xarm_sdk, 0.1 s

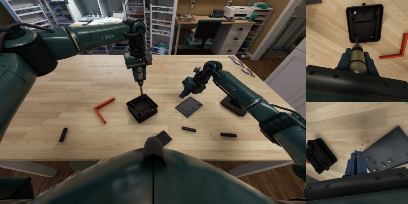R 548 -167 834, 9 43 -90, 16 -89 -42, 3. L 556 65 951, 0 0 -100, -34 94 0, 33. Base. Head 0 48. Camera 108 0 1271, 67 0 -74, 0 -100 0
right.set_servo_cartesian([547.8, -166.5, 834.1, -155.0, -8.7, 6.2])
right.set_gripper_position(27)
left.set_servo_cartesian([556.2, 65.3, 951.5, 180.0, 0.1, -159.9])
left.set_gripper_position(253)
base.move(0.0, 0.0, 0.0)
head.move(0.1, 48.1)

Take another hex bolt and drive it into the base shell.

right.set_servo_cartesian([540.5, -138.6, 840.7, -146.6, -21.1, 17.6])
right.set_gripper_position(45)
left.set_servo_cartesian([556.3, 65.5, 949.0, 180.0, 0.0, -159.9])
left.set_gripper_position(0)
base.move(0.1, 0.0, 0.0)
